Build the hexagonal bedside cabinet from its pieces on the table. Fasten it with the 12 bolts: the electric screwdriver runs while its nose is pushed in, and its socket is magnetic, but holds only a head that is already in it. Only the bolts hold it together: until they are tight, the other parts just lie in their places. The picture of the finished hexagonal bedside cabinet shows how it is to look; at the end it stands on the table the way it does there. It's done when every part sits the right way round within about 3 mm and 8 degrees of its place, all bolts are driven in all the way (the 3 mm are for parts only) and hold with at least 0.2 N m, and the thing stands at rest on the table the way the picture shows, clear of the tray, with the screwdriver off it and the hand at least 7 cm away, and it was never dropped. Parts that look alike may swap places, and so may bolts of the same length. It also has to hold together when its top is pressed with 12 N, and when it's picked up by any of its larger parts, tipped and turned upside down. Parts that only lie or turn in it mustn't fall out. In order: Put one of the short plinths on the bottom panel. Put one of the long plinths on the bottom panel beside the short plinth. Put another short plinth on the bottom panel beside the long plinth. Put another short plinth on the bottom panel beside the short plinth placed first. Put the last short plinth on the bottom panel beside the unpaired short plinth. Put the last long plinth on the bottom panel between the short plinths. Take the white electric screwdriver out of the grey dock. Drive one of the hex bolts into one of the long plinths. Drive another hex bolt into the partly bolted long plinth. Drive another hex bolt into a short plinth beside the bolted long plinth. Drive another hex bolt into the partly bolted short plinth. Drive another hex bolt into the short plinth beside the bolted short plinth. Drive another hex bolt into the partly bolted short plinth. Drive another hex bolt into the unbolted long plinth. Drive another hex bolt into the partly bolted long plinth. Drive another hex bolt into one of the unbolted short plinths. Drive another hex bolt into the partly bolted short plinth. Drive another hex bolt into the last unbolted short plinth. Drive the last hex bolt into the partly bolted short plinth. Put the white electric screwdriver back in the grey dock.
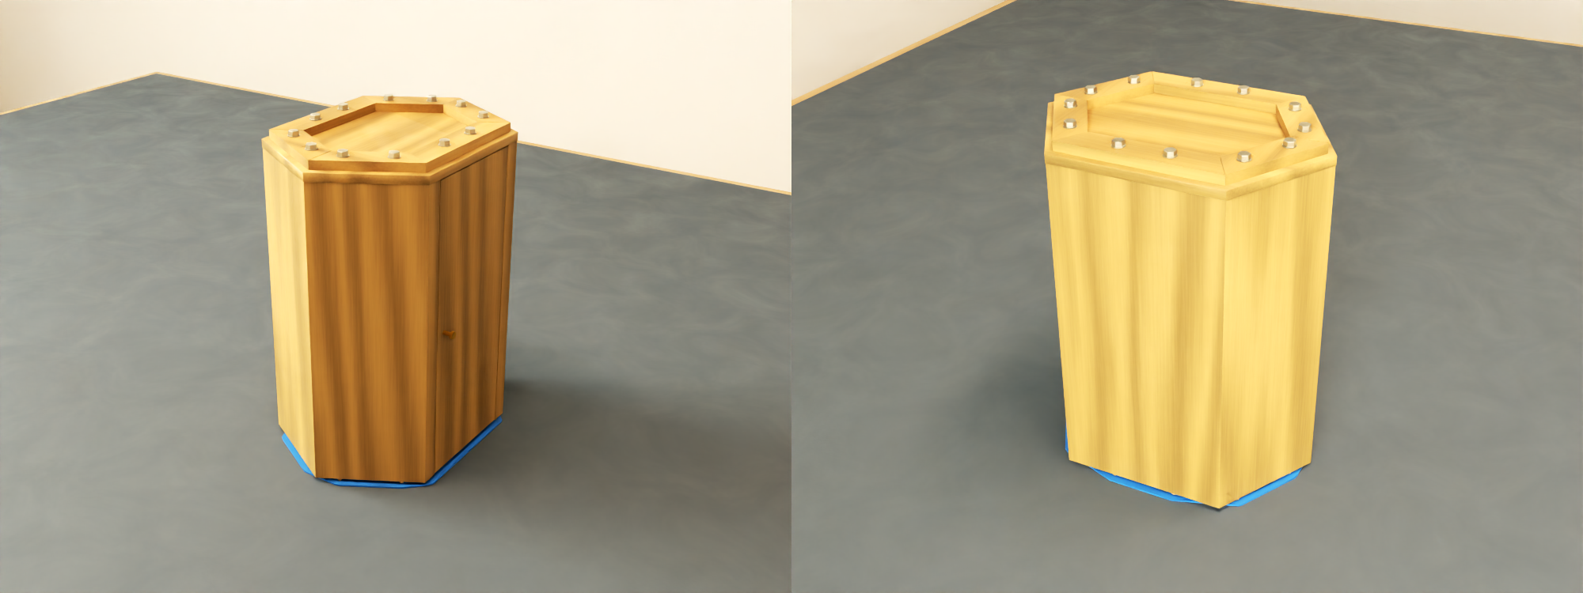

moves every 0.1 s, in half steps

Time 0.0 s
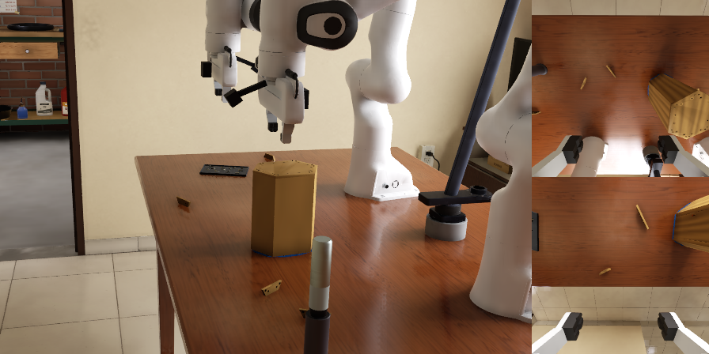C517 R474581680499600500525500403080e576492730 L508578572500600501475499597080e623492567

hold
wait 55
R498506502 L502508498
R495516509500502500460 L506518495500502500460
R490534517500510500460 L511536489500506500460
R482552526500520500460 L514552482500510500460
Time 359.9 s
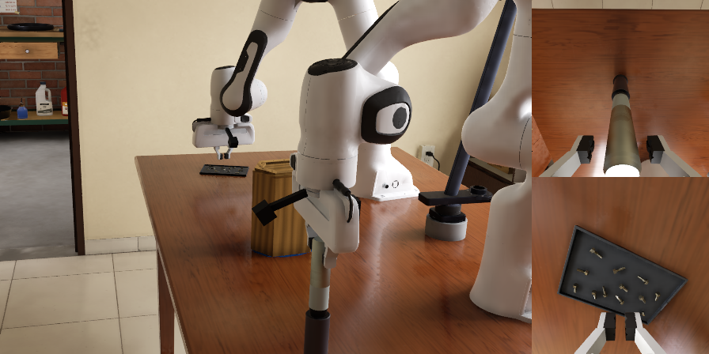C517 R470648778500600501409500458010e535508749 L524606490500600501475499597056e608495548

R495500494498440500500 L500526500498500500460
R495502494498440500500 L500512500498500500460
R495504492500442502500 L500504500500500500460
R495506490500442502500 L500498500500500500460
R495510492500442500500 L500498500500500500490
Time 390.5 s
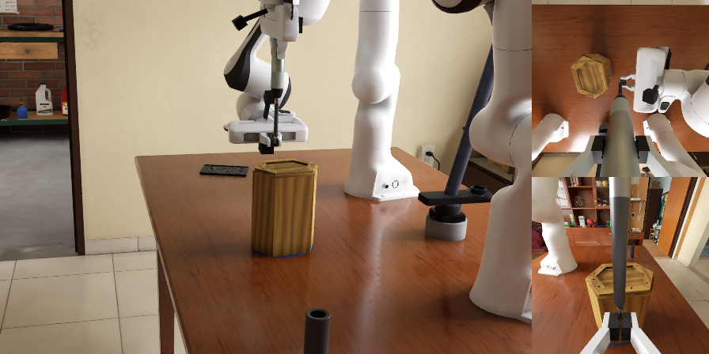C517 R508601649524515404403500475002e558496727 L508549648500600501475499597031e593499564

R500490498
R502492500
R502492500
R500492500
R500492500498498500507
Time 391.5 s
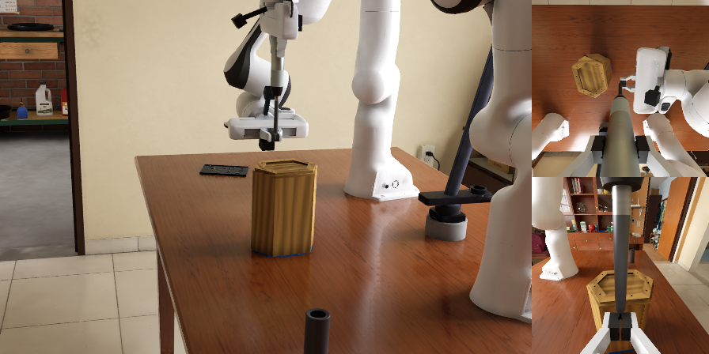C517 R508598648525510404403500475002e559495727 L507548648500600501475499597031e592499564

hold
R500502500
R502504500
hold
hold
hold
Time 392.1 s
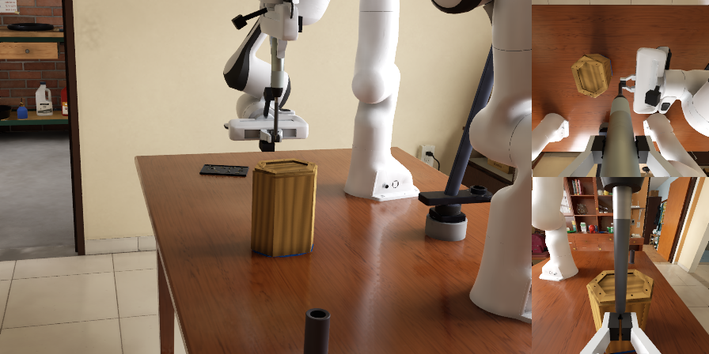C517 R508599648525510404403500475002e558496727 L508549648500600501475499597031e592499564

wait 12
R500500500500500500515
R500500500500500500507
hold
hold
hold
hold
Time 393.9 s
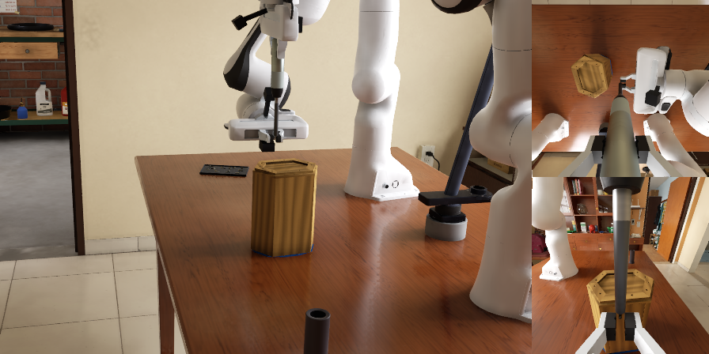C517 R508599648525510404403500475009e558496727 L508549648500600501475500597031e592499564

hold
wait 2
R497498508
R494498519500500502500
R487500535499500510500 L503502494
R483504550500498520500 L506506483
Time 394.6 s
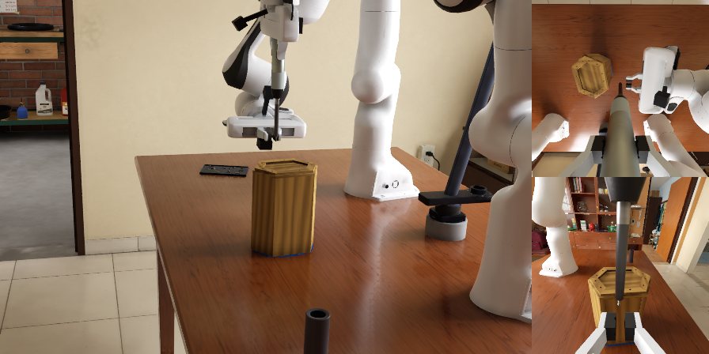C517 R507598652525510404403497475008e558495728 L508550648500600501475500597031e593499564

R482508558504494538500 L513508469
R482512558505492554500 L518514456498500500500e595474549
R482514558506490560500 L519522452e627484604
R482518560506488560500 L518522454
R480518558506484560500 L510516463
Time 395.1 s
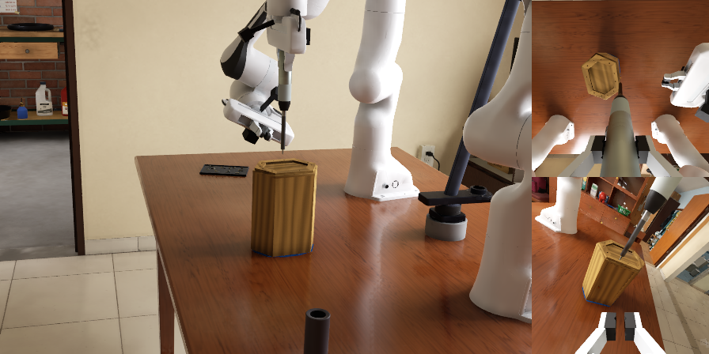C517 R502602669524526406420451466008e562494729 L512555636500600500475500597031e616495579

R480520558506482562500 L507504471498498502500
R482518558508480561500 L507500489
R482516560508478561500 L504498496
R480516562508474560500
R478518564508472560500 L500498500
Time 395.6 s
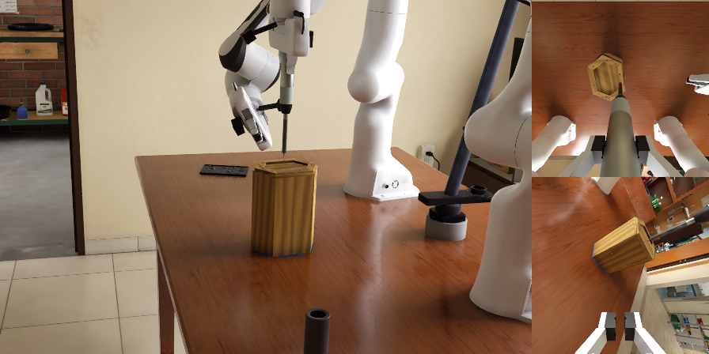C517 R497606684522543413461422451008e564494730 L513556634499600500475500597031e621495582

R478520562508470558500
R478520562510470555500
R478520559510468555500
R477518555509464553500
R478520557509462551500
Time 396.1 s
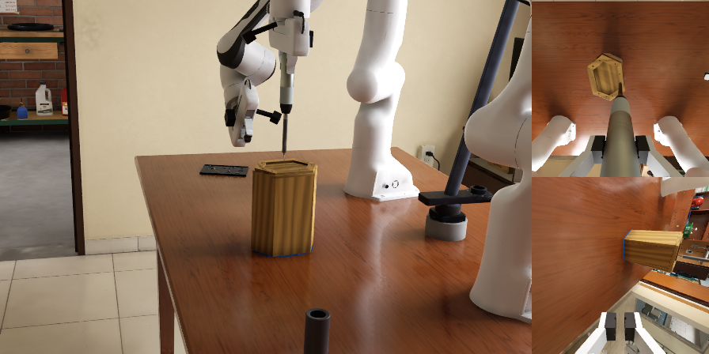C517 R491612701520562424526422443008e563494732 L513556634499600500475500597031e621495582

R480522558509462551500
R482524558509460549500
R482524556511458547500
R480524558511456545500
R482524558513454545500
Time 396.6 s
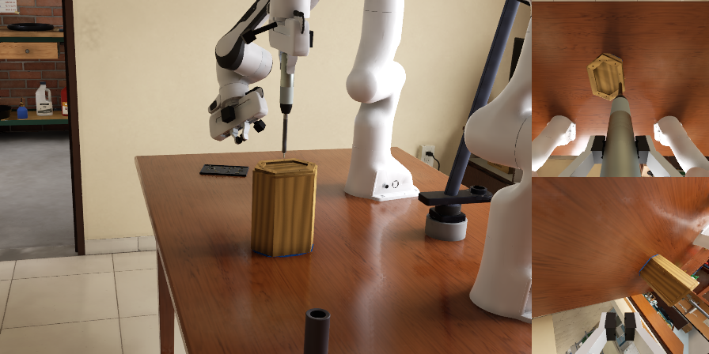C517 R485618717516576437576449459008e561494735 L513556634499600500475500597031e621495582

R482524560512454543500
R482522560512452541500
R482522560514450539500
R482524560514450537500
R482526560514448535500
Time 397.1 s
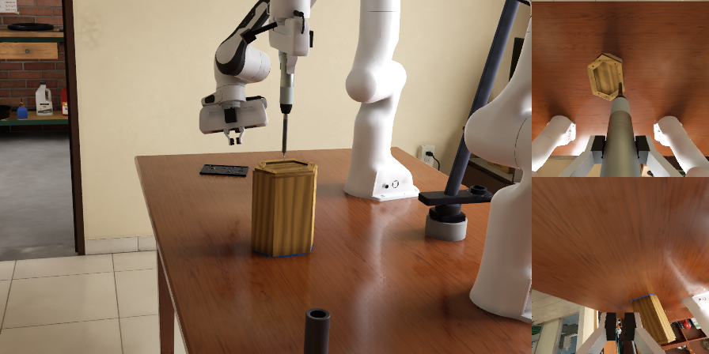C517 R480624733512587452599485498008e557495739 L513556634499600500475500597031e621495582

R482528562515446533500
R480526558515446531500
R478526559515446529500e481510528
R480526556517444526500
R480528556517442524500
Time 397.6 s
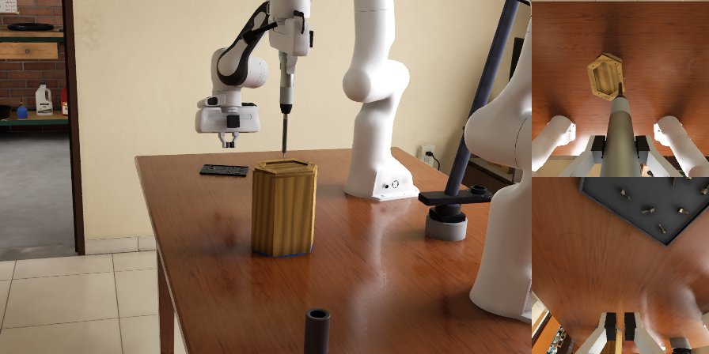C517 R475631748508594468590506543008e552498745 L513556634499600500475500597031e621495582

R479530554518442522500
R481532552518442520500
R483534548518440518500
R485536552520440516500
R485540550520440514500
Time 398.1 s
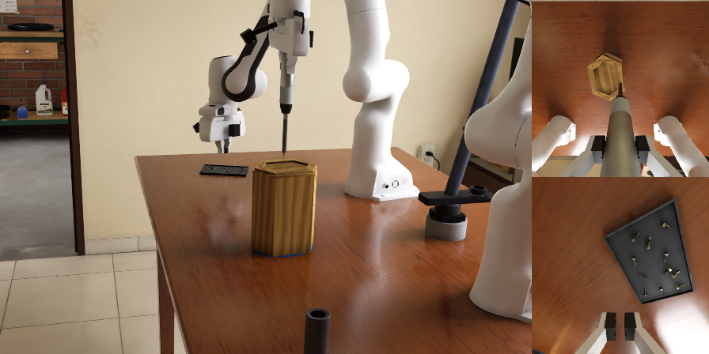C517 R470640763503599489546508588008e545502752 L513556634499600500475500597031e621495582

R482544542519442510500
R485550532517454506500
R490554519511470505500
R495544511506484503500
R498532502
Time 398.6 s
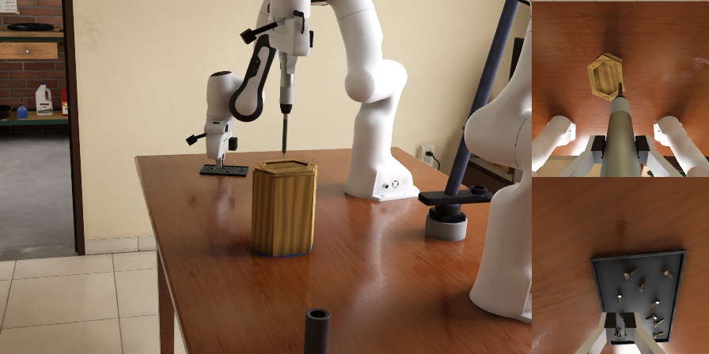C517 R467652769500600500516500599008e535510759 L513556634499600500475500597031e621495582

R498514498
R500506500
hold
hold
hold
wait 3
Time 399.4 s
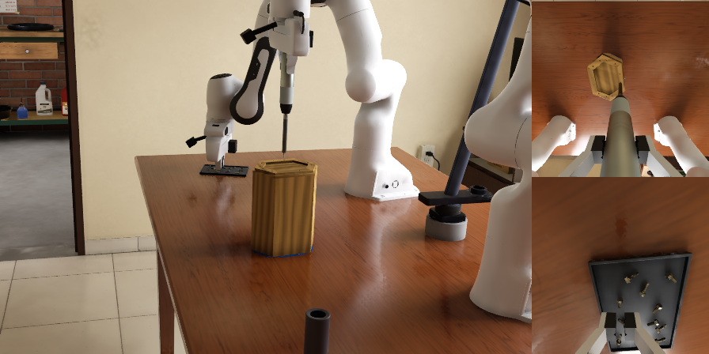C517 R467653769500600500516500599008e534511759 L513556634500600500475500597031e621495582

hold
hold
hold
hold
hold
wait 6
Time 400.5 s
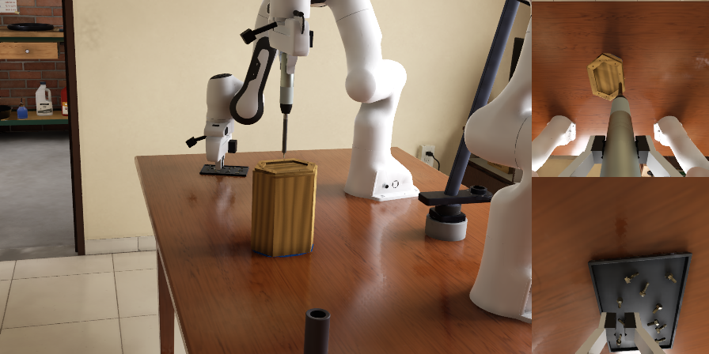C517 R467653769500600500516500599008e534511759 L513556634500600500475500597031e621495582

hold
hold
hold
hold
hold
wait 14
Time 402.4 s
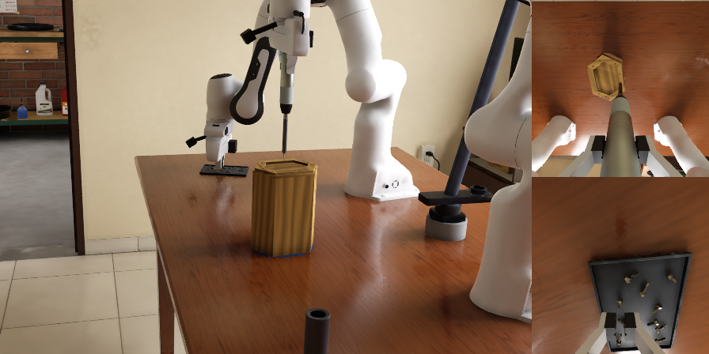C517 R467653769500600500516500599008e534511759 L513556634500600500475500597031e621495582

hold
hold
hold
hold
hold
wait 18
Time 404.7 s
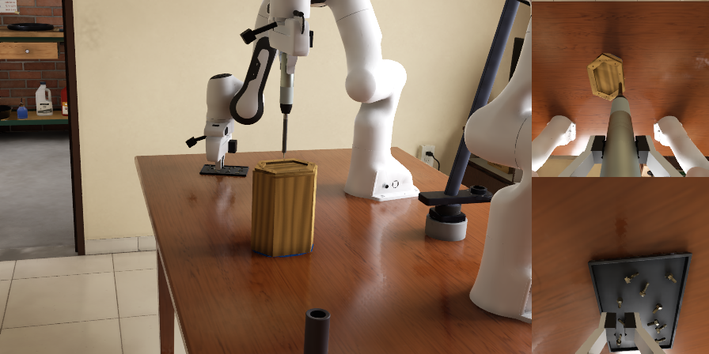C517 R467653769500600500516500599008e534511759 L513556634500600500475500597031e621495582

hold
hold
hold
hold
hold
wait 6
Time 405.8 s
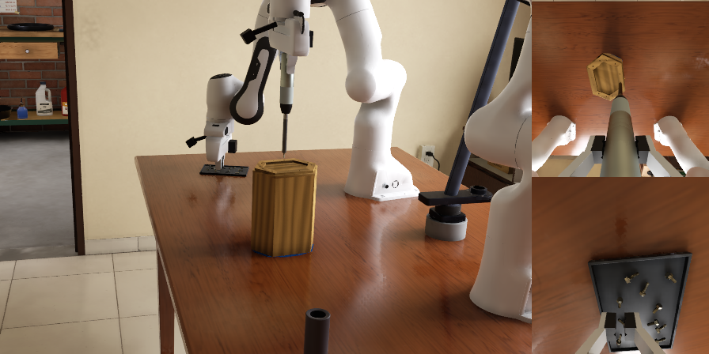C517 R467653769500600500516500599008e534511759 L513556634500600500475500597031e621495582

hold
hold
hold
hold
hold
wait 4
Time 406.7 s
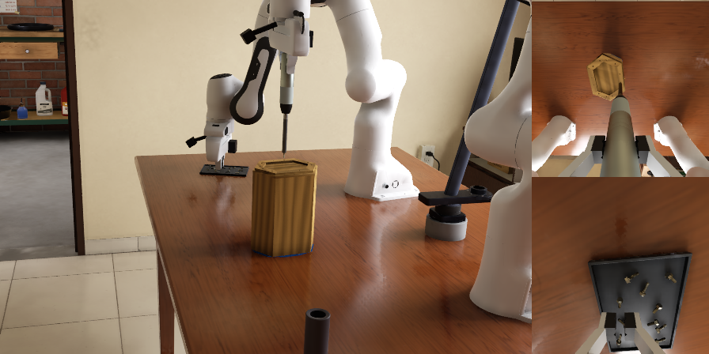C517 R467653769500600500516500599008e534511759 L513556634500600500475500597031e621495582

hold
hold
hold
hold
hold
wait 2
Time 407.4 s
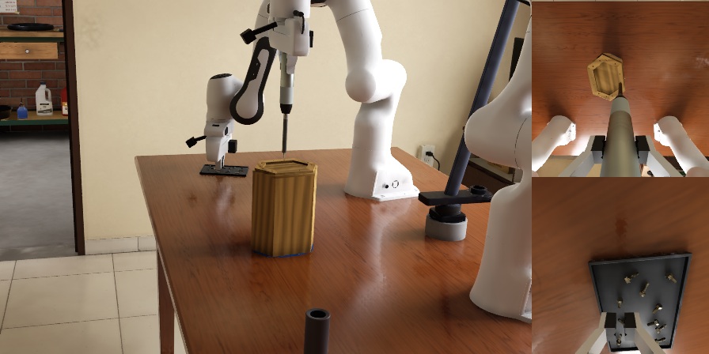C517 R467653769500600500516500599008e534511759 L513556634500600500475500597031e621495582

hold
hold
hold
hold
hold
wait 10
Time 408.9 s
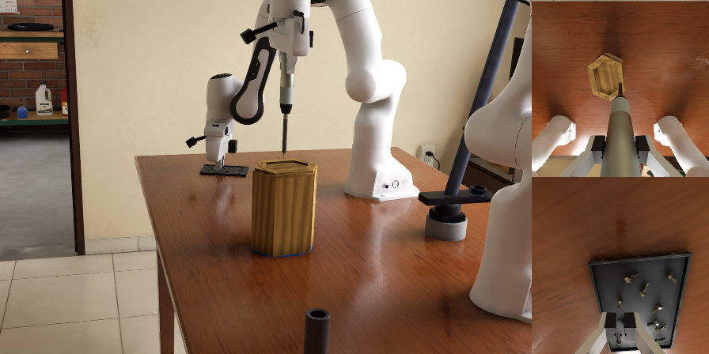C517 R467653769500600500516500599008e534511759 L513556634500600500475500597031e621495582

hold
hold
hold
hold
hold
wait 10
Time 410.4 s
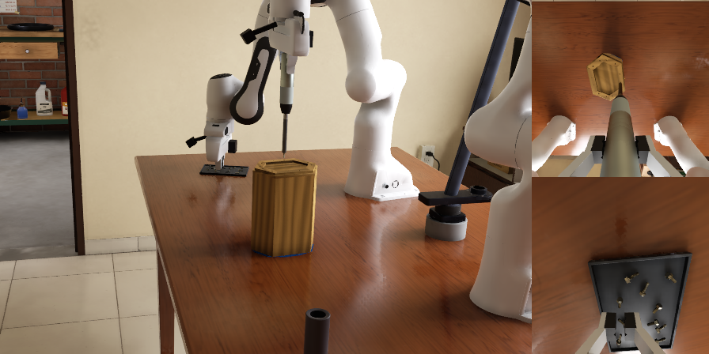C517 R467653769500600500516500599008e534511759 L513556634500600500475500597031e621495582

R500502500500502500500
R500508498500506500500 L500500502
R498512498500508500500 L500504502
R500512500 L500506502
R500508502 L500504500
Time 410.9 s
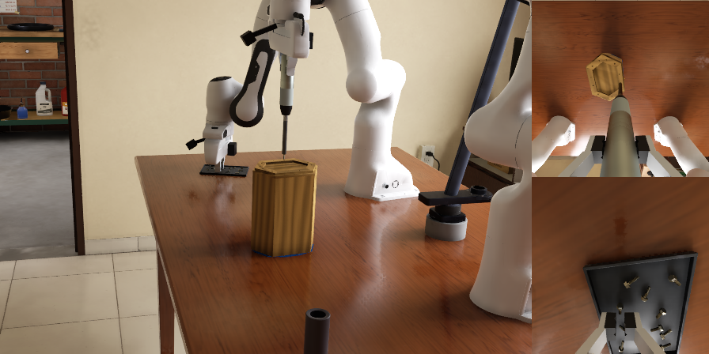C517 R467655769500600500520500598008e532513759 L513557634500600500475500597031e621495582

R500506500 L500504500
R500504498 L500506498
L500508498
hold
L500500500
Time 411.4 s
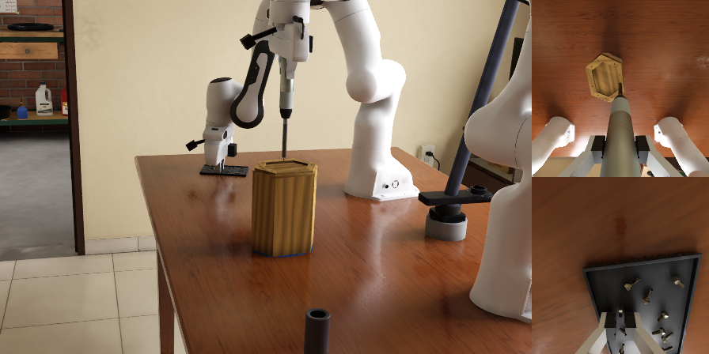C517 R467656769500600500520500598008e532513759 L513559634500600500475500597031e621495582

hold
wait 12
R500502500 L500502500
L500504500
L500508500
L500508500
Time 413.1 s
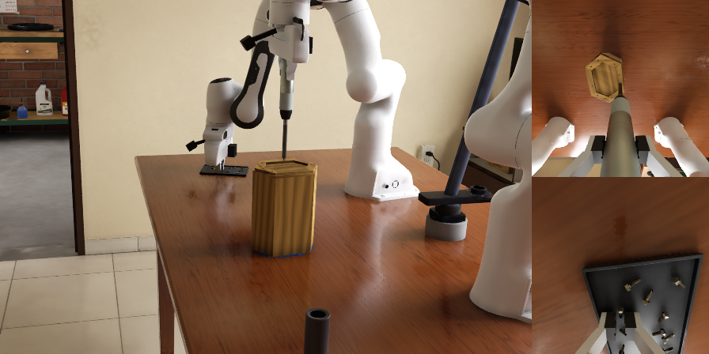C517 R467656769500600500520500598008e532513759 L513559634500600500475500597031e620495582

R500500500500500500497 L500512500
L500512500e503502508
hold
R500500500500500500497 L502508500
hold
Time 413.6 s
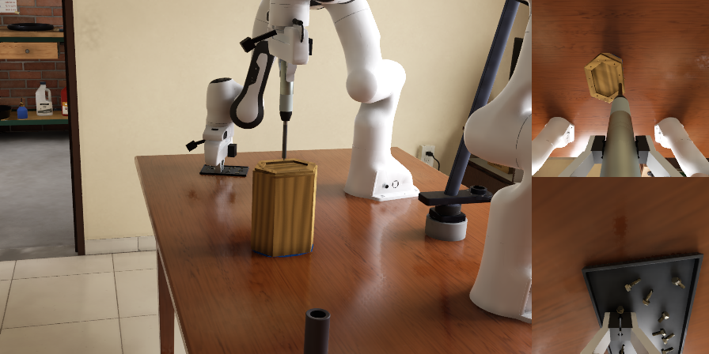C517 R467656769500600500520500598002e532513759 L513560634500600500475500597031e620495582

hold
R500500500500500500507
hold
L500510498
L502510498
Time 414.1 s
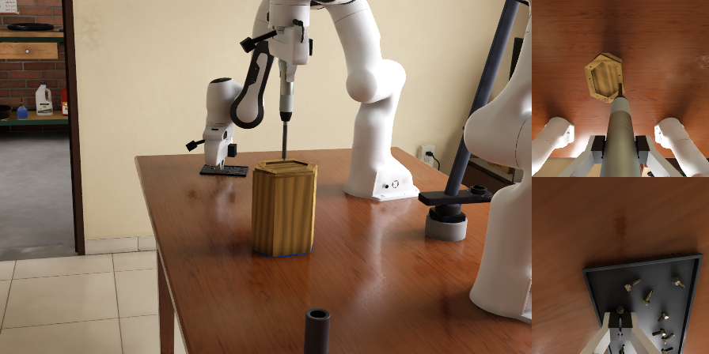C517 R467656769500600500520500598002e532513759 L513560634500600500475500597031e621495582

hold
L500510500
R500496500
R502488502
R502472500498504500500
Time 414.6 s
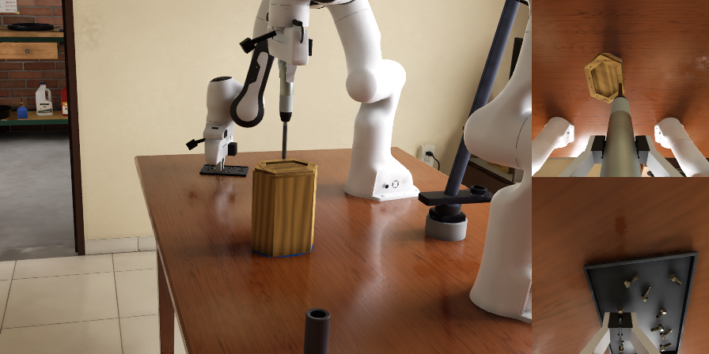C517 R467655769500600501520500598002e532513759 L513560634500600500475500597031e620495582

R501456494496510498500
R504448483492526497500 L502510500
R511450469485544493500
R516456458481556490500
R517460452479560486500
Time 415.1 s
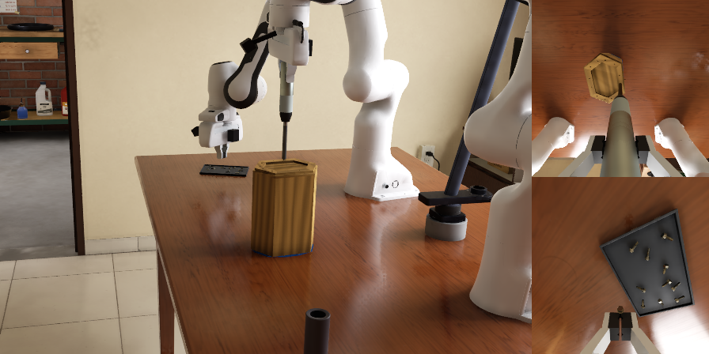C517 R470642762503599488554508584002e542505755 L513561634500600500475500597031e620495582

R519464448478560484500
R517466446480560482500
R517468444482558478500
R518468444481558476500
R519468446481556474500 L500508498
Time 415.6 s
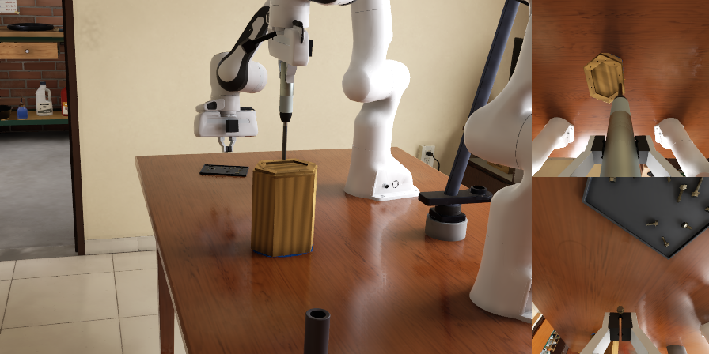C517 R475633748508595469591506541002e549500748 L513561634500600500475500597031e620495582

R517470448481556474500
R517472448483556470500
R517474446483554468500
R517476444484552465500 L502508500
R518478442484552463500
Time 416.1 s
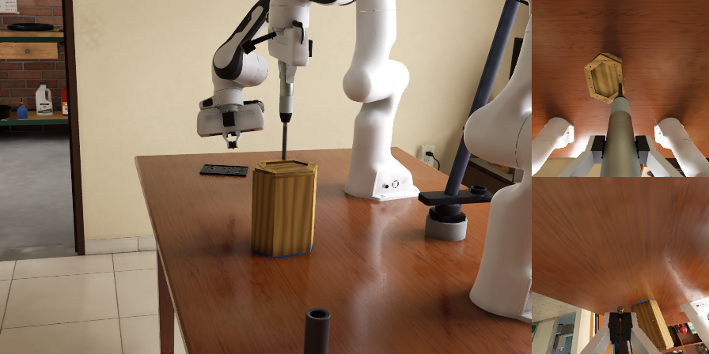C517 R479627734513586450598481492002e553497743 L513561634500600500475500597031e620495582

R518480442486550461500 L502508500
R520480440486550459500
R520476440486548459500 L502508500
R522474439486546457500
R522474441487544453500
